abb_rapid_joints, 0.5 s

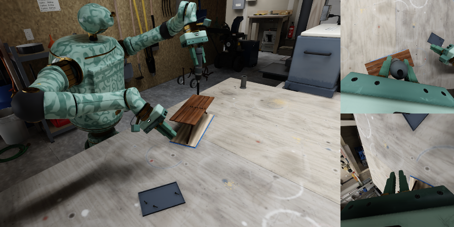R joints 110 63 -113 124 60 -62 1, 562 -251 156, 68 12 -72, -72 -6 -69, 11. L joints 120 12 -81 68 127 -103 51, 618 9 371, 31 -26 -92, -63 -77 1, 31. Torso joints 249. Base. Camera 782 -847 601, -30 82 -48, 95 31 -6
T_ROB_R: MoveAbsJ [110.3,62.6,-112.5,123.8,59.7,-61.9,1.3], vmax, fine, tool0;
T_ROB_R: g_MoveTo 10.6;
T_ROB_L: MoveAbsJ [119.6,12.4,-81.2,67.9,126.7,-102.8,50.6], vmax, fine, tool0;
T_ROB_L: g_MoveTo 31.1;
Set_torso [249.5];
Set_base [0.0,0.0,0.0];

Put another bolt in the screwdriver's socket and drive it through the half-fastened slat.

T_ROB_R: MoveAbsJ [108.2,66.6,-110.8,114.0,75.5,-65.0,19.6], vmax, fine, tool0;
T_ROB_R: g_MoveTo 13.6;
T_ROB_L: MoveAbsJ [119.7,12.4,-81.2,67.9,126.8,-102.9,50.7], vmax, fine, tool0;
T_ROB_L: g_MoveTo 0.0;
